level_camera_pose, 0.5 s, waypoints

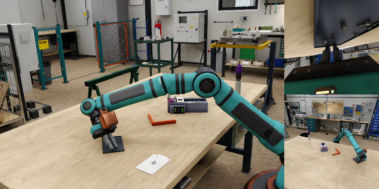R -157 582 1090, 49 62 -61, 78 0 62, 11. Base. Camera 1361, -1 30 95, 100 5 0
R461646522549562439578500562011 B500500500

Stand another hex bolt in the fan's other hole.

R461645523549562439578500562000 B500501500
